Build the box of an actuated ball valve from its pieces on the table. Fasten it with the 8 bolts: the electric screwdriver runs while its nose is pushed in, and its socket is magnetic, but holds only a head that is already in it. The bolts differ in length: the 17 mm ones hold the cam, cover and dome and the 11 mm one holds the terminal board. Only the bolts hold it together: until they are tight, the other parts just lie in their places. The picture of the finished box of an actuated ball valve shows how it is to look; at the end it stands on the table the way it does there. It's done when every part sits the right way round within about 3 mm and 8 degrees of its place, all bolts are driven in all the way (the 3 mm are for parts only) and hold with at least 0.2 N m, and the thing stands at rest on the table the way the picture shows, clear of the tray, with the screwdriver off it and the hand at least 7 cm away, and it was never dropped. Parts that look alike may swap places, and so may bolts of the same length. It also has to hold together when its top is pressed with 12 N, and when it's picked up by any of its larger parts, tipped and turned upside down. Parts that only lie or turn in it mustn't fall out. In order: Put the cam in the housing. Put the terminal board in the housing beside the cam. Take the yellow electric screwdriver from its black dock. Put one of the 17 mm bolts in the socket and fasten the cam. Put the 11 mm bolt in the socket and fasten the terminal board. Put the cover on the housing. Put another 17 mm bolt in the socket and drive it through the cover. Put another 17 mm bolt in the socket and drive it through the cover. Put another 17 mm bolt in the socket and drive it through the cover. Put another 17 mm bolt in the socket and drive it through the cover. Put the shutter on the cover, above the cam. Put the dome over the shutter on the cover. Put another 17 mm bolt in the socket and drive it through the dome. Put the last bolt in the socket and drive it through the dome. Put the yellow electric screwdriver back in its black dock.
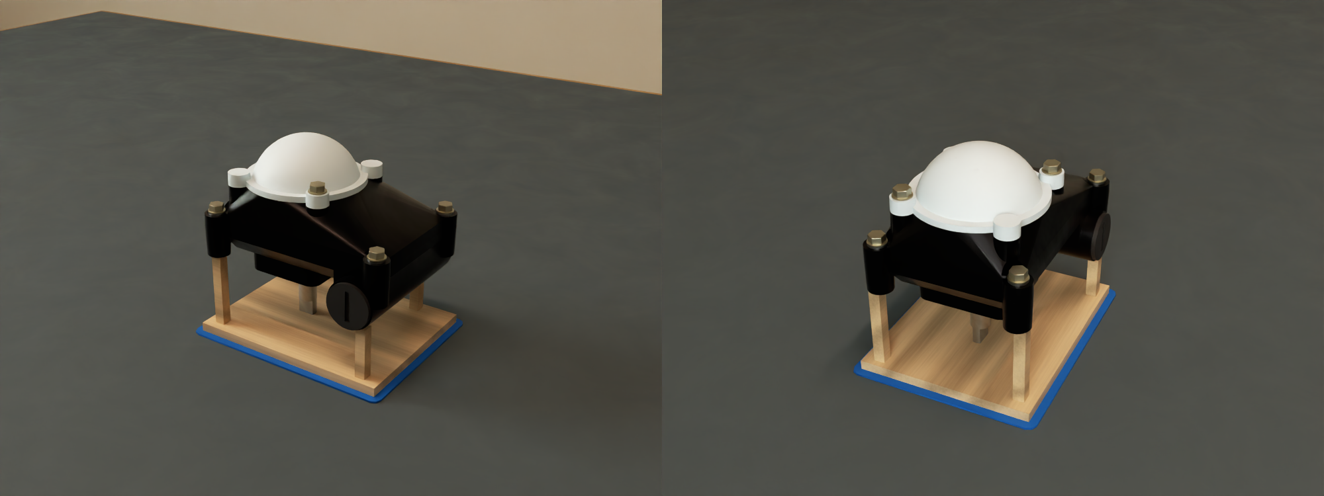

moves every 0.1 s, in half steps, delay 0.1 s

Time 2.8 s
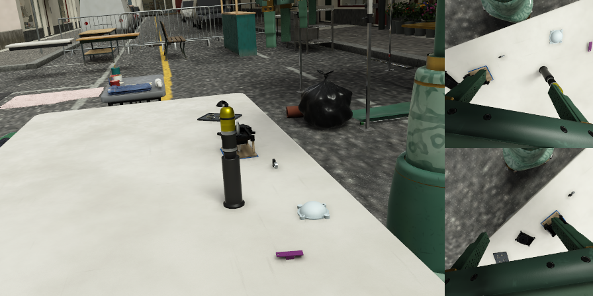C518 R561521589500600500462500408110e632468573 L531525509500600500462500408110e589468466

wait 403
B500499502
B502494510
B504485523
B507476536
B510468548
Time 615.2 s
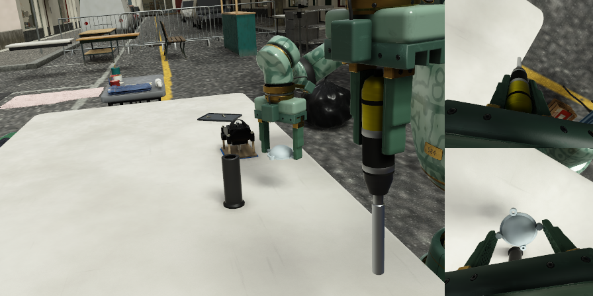C518 R527585498500600499572500431080e551551561 L536537357500600500540500408031e606491340

R469474596500496500500e528480564
R471476595500494500500
R473480596502494501500
R473480596502496501500e532482548
R472482598501496498500
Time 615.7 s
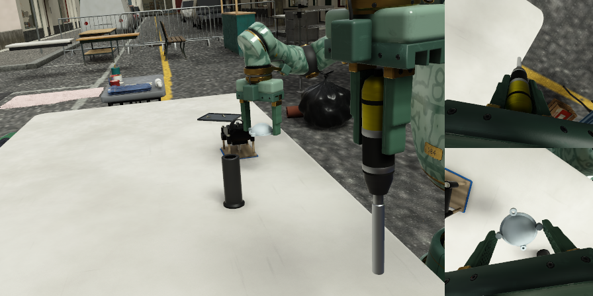C518 R518579524500600499575500434080e559545579 L536537357500600500540500408031e606491340

R470484597501494498500
R470486595502494501500
R470488593502496501500
R470486588502496501500
R473488583502494501500
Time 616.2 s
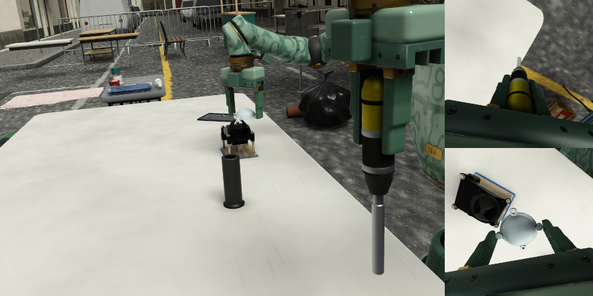C518 R510574550501600499578499438080e567540589 L536537357500600500540500408031e606491340

R479498568
R484508548500496500500
R492514529
R498518513
R501512503
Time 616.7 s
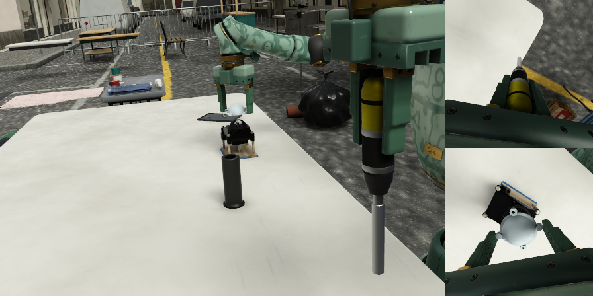C518 R505576564501600499581499441080e569540591 L536537357500600500540500408031e606491340

hold
R503500499
hold
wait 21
R501506503499500502500
R500516504498498504500
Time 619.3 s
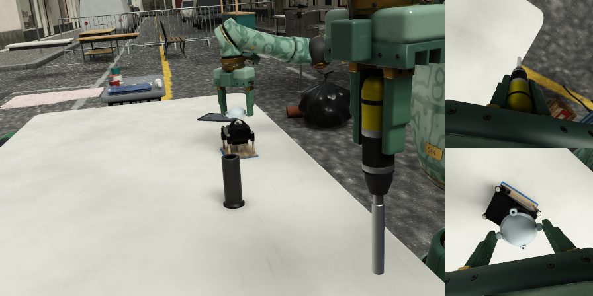C518 R505577564501600499581499441080e570541591 L536537357500600500540500408031e606491340

R500522504
R501524503
R504520502
R504512502
R502508501
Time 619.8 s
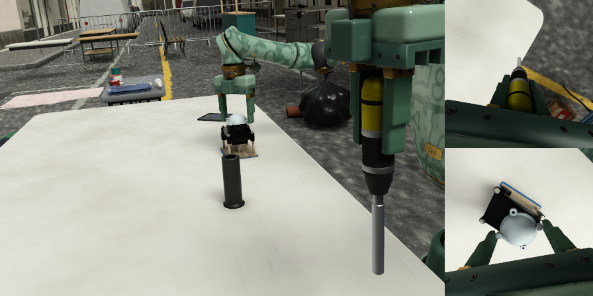C518 R505583565500600499581499442080e572545590 L536537357500600500540500408031e606491340

R501506498
hold
R502500501
hold
hold
hold
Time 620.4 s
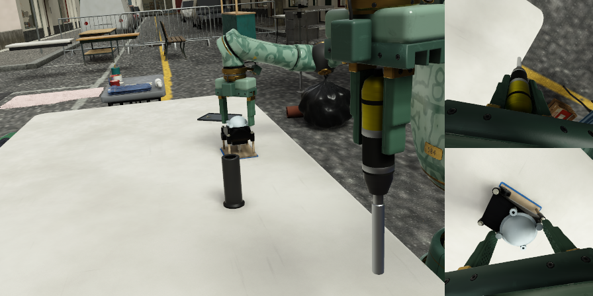C518 R506584565500600499581500442080e572545590 L536537357500600500540500408031e606491340

hold
R500502500
R500506500
R500508500
Re501510494
R502502501
R502502501
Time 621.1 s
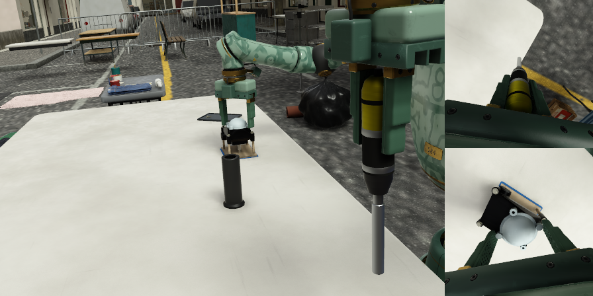C518 R505586565499600499581500442080e572547589 L536537357500600500540500408031e606491340

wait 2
R502502501
hold
R501504503
hold
R500500500
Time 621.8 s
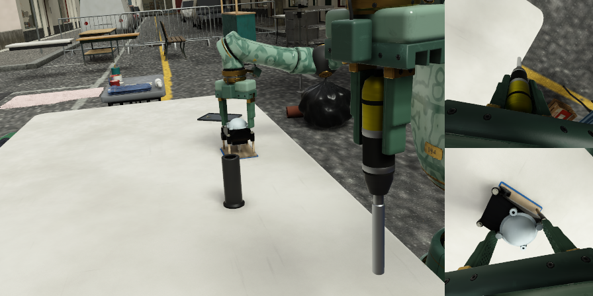C518 R505586565500600498581499442080e572547589 L536537357500600500540500408031e606491340

R500500500
hold
R502500501
hold
hold
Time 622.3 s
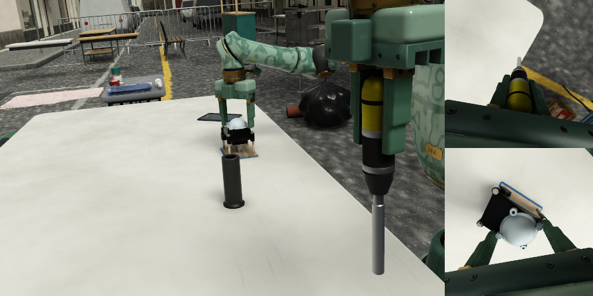C518 R505586565500600499581500442080e572547589 L536537357500600500540500408031e606491340

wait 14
R502502501
hold
hold
hold
hold
R502504501
hold
hold
hold
hold
hold
hold
hold
R500502500
R501502498
hold
R503502499
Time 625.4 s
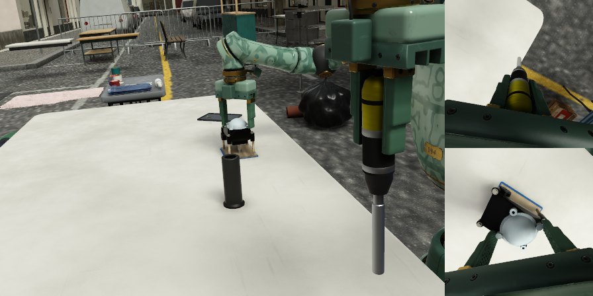C518 R505586565499600499581500442080e572547589 L536537357500600500540500408031e606491340

R502502501
R501502503500502500500
R498502504
R497502501500500500500
R500502500
hold
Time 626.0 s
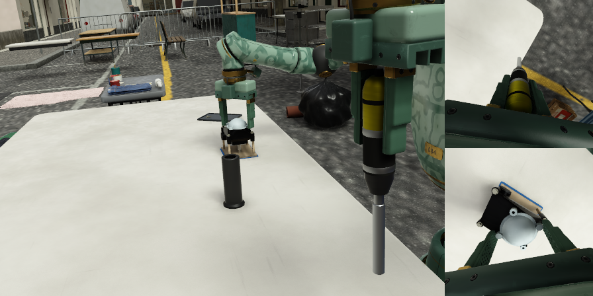C518 R505586565499600499581500441080e572547589 L536537357500600500540500408031e606491340

R504502502
R503502504
R501504503
hold
hold
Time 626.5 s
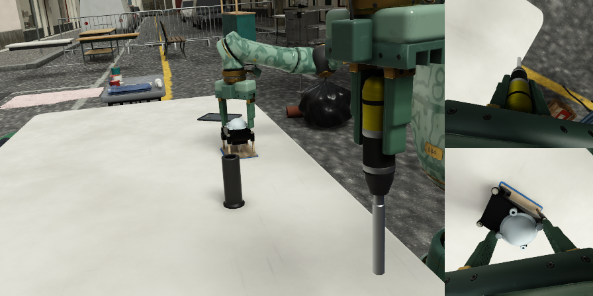C518 R505586565499600499581500441080e572547589 L536537357500600500540500408031e606491340

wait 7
R501504503502500501514
R501504503502500501508
hold
hold
hold
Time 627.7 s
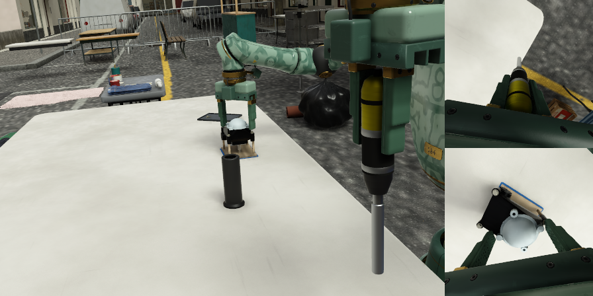C518 R505587566499600499581500441088e573547589 L536537357500600500540500408031e606491340

R502496501
R502492501
R500486500
R500482500
R502482501
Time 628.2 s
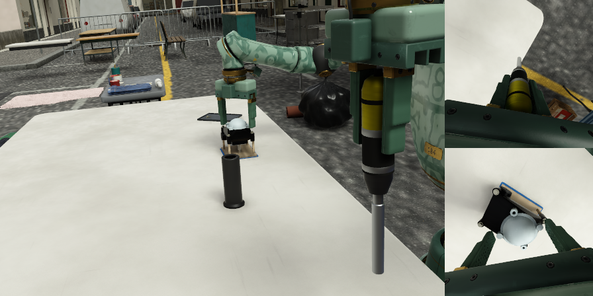C518 R505585566499600499581500441088e572546589 L536537357500600500540500408031e606491340

R501478503
R502470501
R503468499
R500474500
R500484500
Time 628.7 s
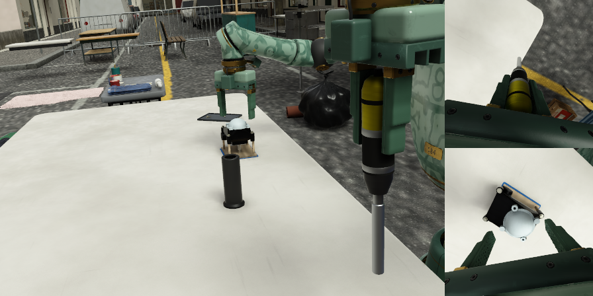C518 R505578566499600499581501441088e571542592 L536537357500600500540500408031e606491340

hold
hold
hold
R502498501
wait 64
R500500500500500500497
R503496495500498500507 L500496509
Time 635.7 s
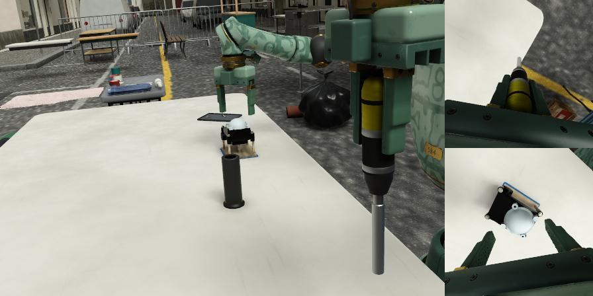C518 R505576566499600499581500441088e571540592 L536537357500600500540500408031e606491340

R506494488500494500504 L499496520
R511490479500486500500 L500492536
R512488468500478500494 L499490551
R515488458500466500500e489508490 L494488569
R517490450500454500494 L494486582500498500500
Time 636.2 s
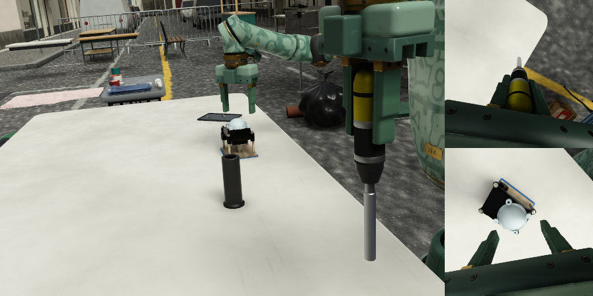C518 R507574561499600499586501450073e570540592 L536536365500600500540500408031e603489341

R516496447500446500500e488498492 L493486593
R518498448500442500494 L491490597502498501500
R520500447501440498500 L491490597501498503500
R521502446501440498494e485496490 L493490593499498502500
R520502447498446499500 L494488591500496500500
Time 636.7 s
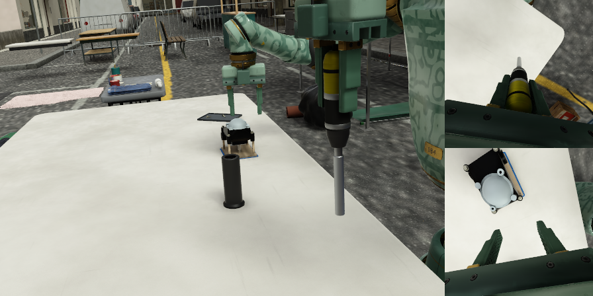C518 R512573547500600500600500499062e566541589 L533534390500600499541500409031e593482349

R521502450498452499494 L495488594502496501500
R520500456500462500500 L492486595
R517498462500472500494e488492494 L487484595501498503500
R512498472500482500500 L487486595
R506498483500490500494 L491488597502498501500
